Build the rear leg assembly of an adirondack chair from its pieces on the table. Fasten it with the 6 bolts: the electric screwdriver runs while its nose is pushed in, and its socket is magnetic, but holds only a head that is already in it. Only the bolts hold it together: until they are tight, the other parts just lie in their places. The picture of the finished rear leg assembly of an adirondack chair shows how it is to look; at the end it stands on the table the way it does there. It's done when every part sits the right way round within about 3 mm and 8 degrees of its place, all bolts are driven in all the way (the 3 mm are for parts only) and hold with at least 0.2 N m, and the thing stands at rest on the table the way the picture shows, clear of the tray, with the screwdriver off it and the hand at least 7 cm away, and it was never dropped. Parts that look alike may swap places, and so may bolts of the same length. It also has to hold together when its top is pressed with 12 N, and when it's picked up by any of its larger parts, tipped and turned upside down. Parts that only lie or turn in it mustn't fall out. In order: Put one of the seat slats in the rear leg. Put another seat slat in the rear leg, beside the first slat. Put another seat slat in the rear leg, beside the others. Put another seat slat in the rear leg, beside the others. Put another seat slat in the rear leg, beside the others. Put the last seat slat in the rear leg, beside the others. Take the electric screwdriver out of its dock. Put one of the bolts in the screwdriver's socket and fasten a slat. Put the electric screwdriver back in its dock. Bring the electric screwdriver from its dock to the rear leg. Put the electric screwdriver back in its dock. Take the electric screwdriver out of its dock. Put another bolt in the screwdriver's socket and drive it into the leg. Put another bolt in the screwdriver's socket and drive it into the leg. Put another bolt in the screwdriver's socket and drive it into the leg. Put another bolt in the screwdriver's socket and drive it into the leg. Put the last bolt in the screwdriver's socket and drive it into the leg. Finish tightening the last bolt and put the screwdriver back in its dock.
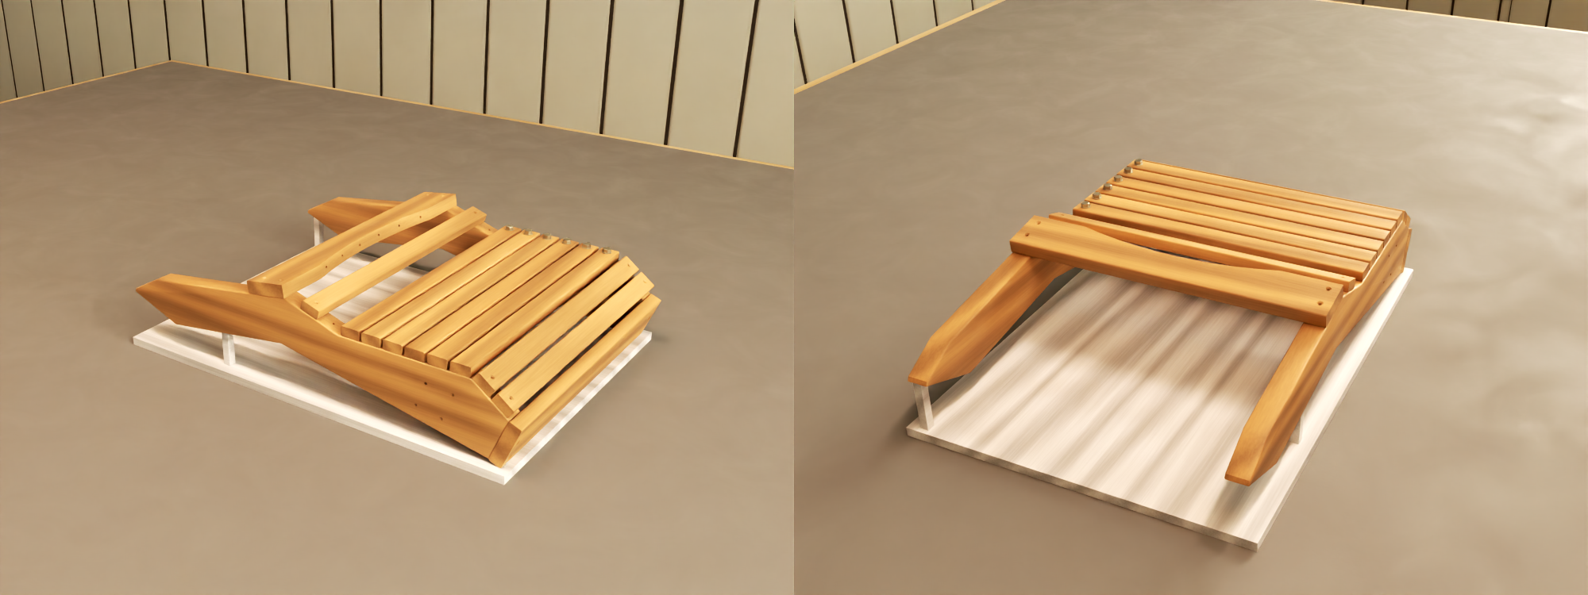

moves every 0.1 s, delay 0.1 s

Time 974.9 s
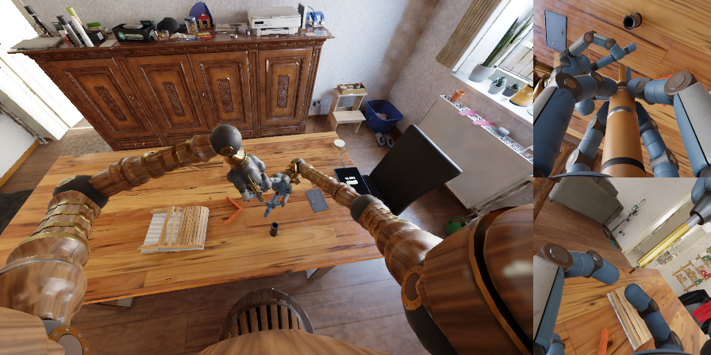C552 R497685359438501422422500562016t500482663i646500657m500518663r356500659e588645328 L491652355523596512474519405023t500522678i521500678m500479678r478500678e378608319

Lt499479487
Lt499479487
Lt499479487
Lt499479487
Lt499479487
Lt499479487
Lt499479487
Lt499479487
Lt499479487
Lt499479487
Lt498479487
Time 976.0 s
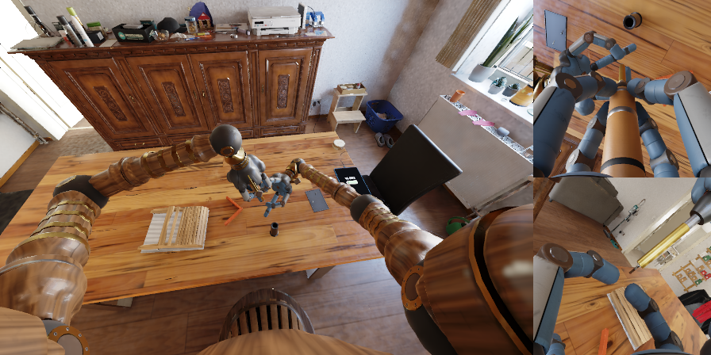C552 R497685359438501422422500562016t500482663i646500657m500518663r356500659e588645328 L491652355523596512474519405023t500522678i521500678m500479678r478500678e378608319

Lt498479487
Lt498479487
Lt498479487
Lt498479487
Lt498479487
Lt498479487
Lt498479487
Lt498479487
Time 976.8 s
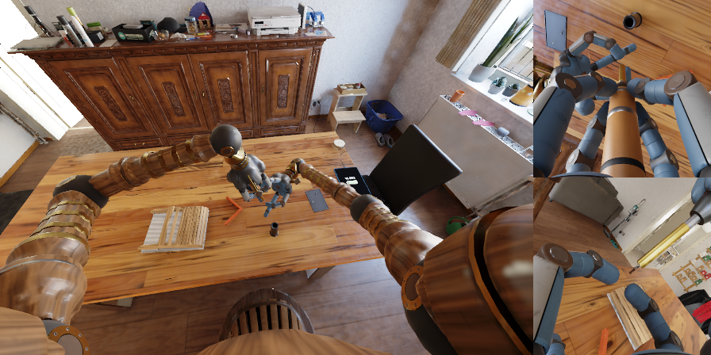C552 R497685359438501422422500562016t500482663i646500657m500518663r356500659e588645328 L491652355523596512474519405023t500522678i521500678m500479678r478500678e378608319

Lt498479487
Lt498479487
Lt498479487
Lt498479487
Lt498479487
Lt498479487
Lt498479487
Lt498479487
Lt498479487
Lt498479487
Lt498479487
Lt498479487
Lt498479488
Lt498479488
Lt498479487
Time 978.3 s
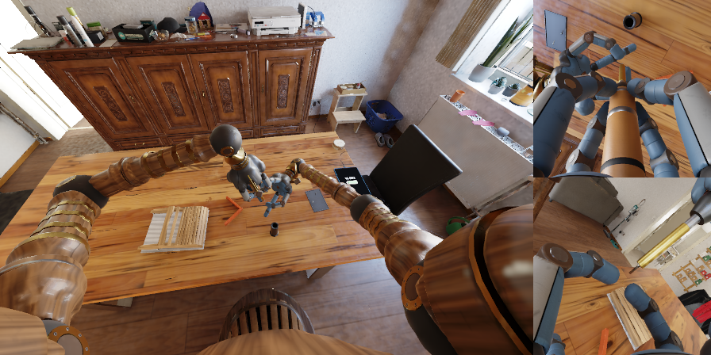C552 R497685359438501422422500562016t500482663i646500657m500518663r356500659e588645328 L491652355523596512474519405023t500522678i521500678m500479678r478500678e378608319

Lt498479487
Lt498479487
Lt498479487
Lt498479488
Lt498479488
Lt498479488
Lt498479487
Lt498479487
Lt498479487
Lt498479488
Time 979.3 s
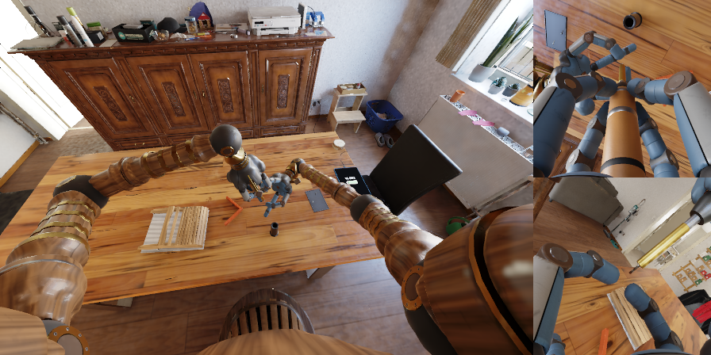C552 R497685359438501422422500562016t500482663i646500657m500518663r356500659e588645328 L491652355523596512474519405023t500522678i521500678m500479678r478500678e378608319

Lt498479488
Lt498479488
Lt498479487
Lt498479487
Lt498479487
Lt498479488
Lt498479488
Lt498479488
Lt498479487
R501499500 Lt498479487
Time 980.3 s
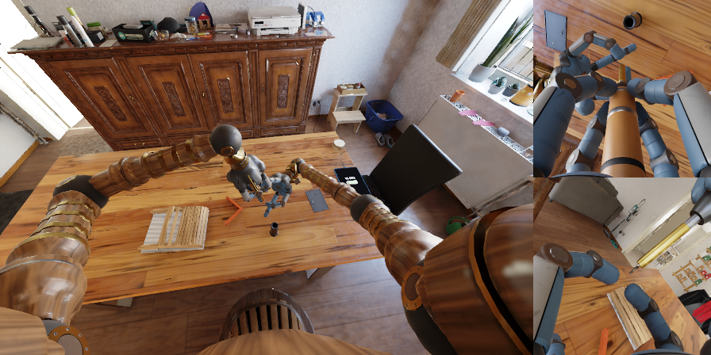C552 R497685359438501422422500562016t500482663i646500657m500518663r356500659e588645328 L491652355523596512474519405023t500522678i521500678m500479678r478500678e378608319

R503499502 Lt498479487
R506499505500500499500 Lt498479487
R510500508500500497500 Lt498479488
R515502512500500493500t500501500m500499500r498500498e500486514 Lt498479488
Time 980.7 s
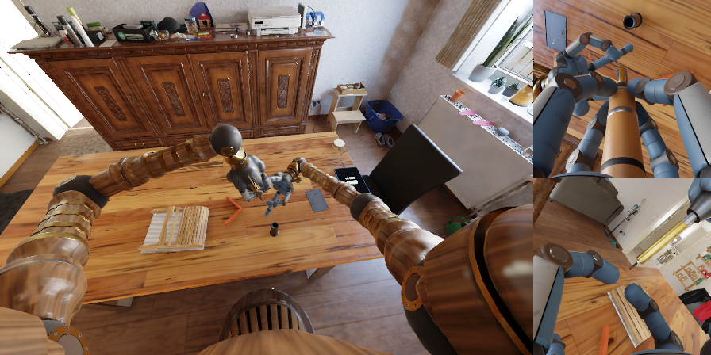C552 R499685361438502422422501562016t500482663i646500657m500518663r356500659e587644329 L491652355523596512474519405023t500522678i521500678m500479678r478500678e378608319

R521504516500501485500t500502499i498500502m500496498r499500499 Lt498479488
R527507519501502476500t500504497i495500504m500494496r502500502 L499499499t498479487
R531511519501505467500t500505497i492500506m500492495r506500505e525473512 L498500499t498479487
R535513518501508460500t500504497i492500506r509500507 L494502499500501501500t498479487
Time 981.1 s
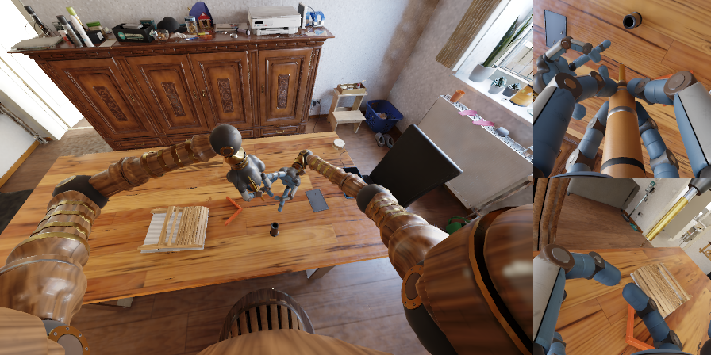C553 R509689369439519423427523564009t500485661i643500660m500514660r358500661e592638334 L491652355523596512474519405023t500522678i521500678m500479678r478500678e378608318

R537514518502512457500t500503499i492500506r509500507 L486505501500502502500t498479487
R537515518504516457500i492500505m500498499r506500504e536467505 L476509504500504502500t498479488e485497489
R536515518505520458500t500502500i492500505r503500502 L466515506500505503500t498479488r530501481
R535515517506523460500t500497503i505500497m500505505r493500495 L458519508499506504500t498479487
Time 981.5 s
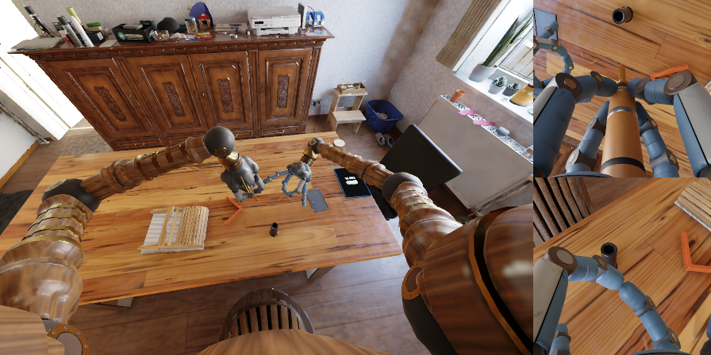C552 R526698378450559437469556577000t500489660i632500667m500509658r369500670e608625336 L483656357521597511469518407023t500522678i521500678m500479678r478500678e373608315

R535516517508526462500i511500493r484500487e528469500 L453520509499506504500t498479487e476498478
R535515518510528465500 L452519509500506504500t498479487
R533514516511529470500t500499501i509500493 L455519509500506505500t498479487
R531514514512529474500r495500496e516477499 L458520509499506505500t498479487e484495485
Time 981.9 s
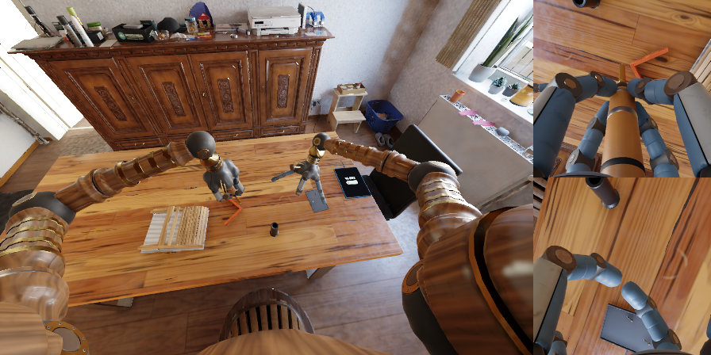C552 R543706388471588463533546583008t500486662i641500661m500514663r358500662e622611335 L463665361516598509459515410023t500522678i521500678m500479678r478500678e363608305

R530515515514530476500i503500497r495500496 L457521510499506504500t498479487
R530517516514531479500e508495495 L454522510499506504500t498479488i473499484
R529520514512530484500r499500499e505515488 L453522510499507505500t498479488
R528523513510529488500r499500499 L453521511500507505500t498479488
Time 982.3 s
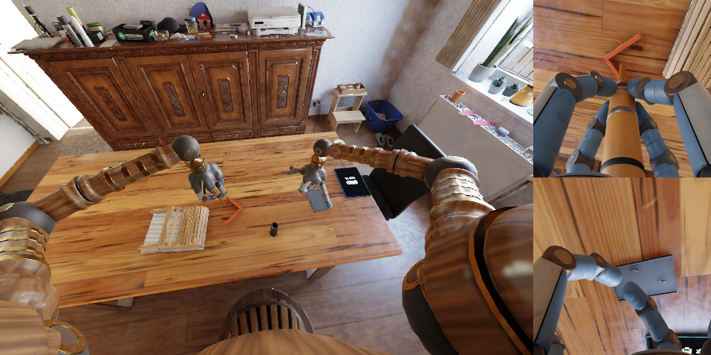C552 R557714396493599490578512562009t500486663i645500658m500514663r355500659e629604334 L443676366511599505450510414023t500522678i522500678m500479678r478500678e355607297

R527527512507527493500 L453520510499506504500t498479487e490494490
R525530512504524497500r498500498 L454518510499506504500t498479487
R524532512501523498500 L458519509499506504500t498479487
R522532511501522499500 L463519507499505504500t498479487i473500483
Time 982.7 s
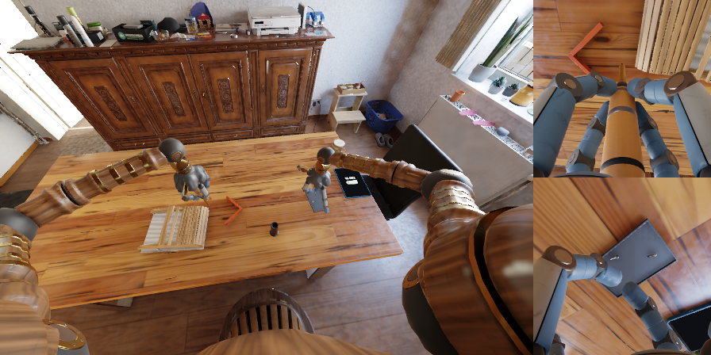C552 R570728404500600499597500522009t500486663i646500657m500514663r356500659e628615328 L420686372505600502440505420023t500522678i522500678m500479678r478500678e350604290

R519528509501519500500e488518498 L468519506500505503500t498479487e499499499
R517523506500516500500 L473518506500504503500t498479487
R512516504500512500500 L478515504500503503500t498479487
R507511503501508500500 L483513502500503502500t498479487
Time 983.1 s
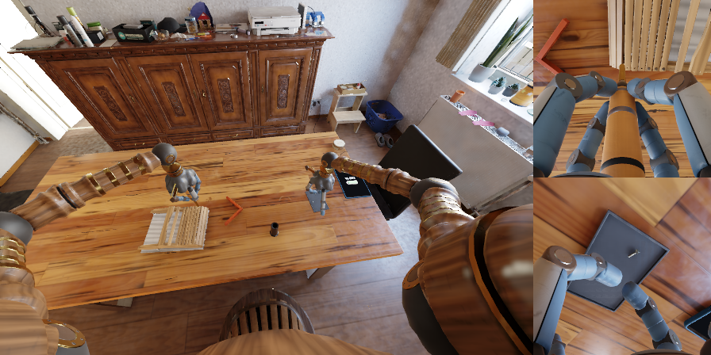C552 R577738407500600499600500499009t500486663i646500657m500514663r356500660e625620327 L408694374502600501435502424023t500522678i522500678m500479678r478500678e349604288

R504505501 L488508502t498479487
L492504501500501501500t498479487
R500499499 L496501500t498479487
Lt498479487
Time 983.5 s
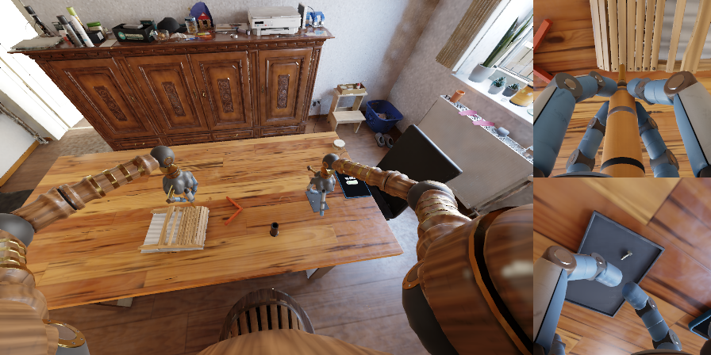C552 R579741408500600499600500494009t500486663i646500657m500514663r356500660e624622326 L403698375500600501433500426023t500522678i522500678m500479678r478500678e349605288

Lt498479487
Lt498479487
Lt498479487
Lt498479487
Lt498479487
Lt498480487
Lt498480487
Lt498480488
Lt498479488i473499483
Lt498479488
Lt498479488
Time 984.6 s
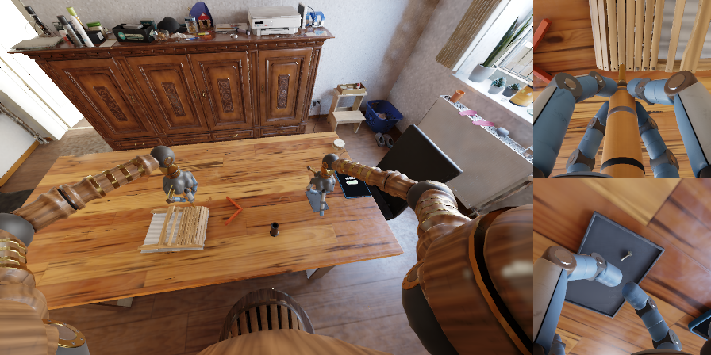C552 R578741408500600500600500495009t500486663i646500657m500514663r356500660e624622326 L403698375500600501433500426023t500522678i522500678m500479678r478500678e349605288

Lt498479488
Lt498480488
Lt498480488
Lt498479488
Lt498479488
Lt498480488
Lt498480487
Lt498480487
Lt498480488
Lt498480488
Lt498480488
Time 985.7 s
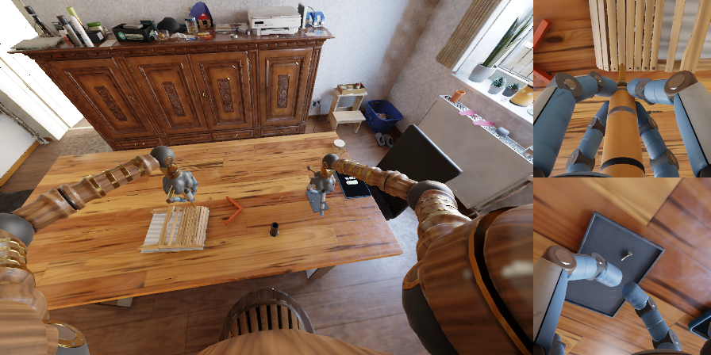C552 R578741408500600500600500495009t500486663i646500657m500514663r356500660e624622326 L403698375500600501433500426023t500522678i522500678m500479678r478500678e349605288

Lt498480488
Lt498480488
Lt498480488
Lt498480488
Lt498480488
Lt498480488
Lt498480488
Lt498480488
Lt498480488
Lt498480488
Lt498480488
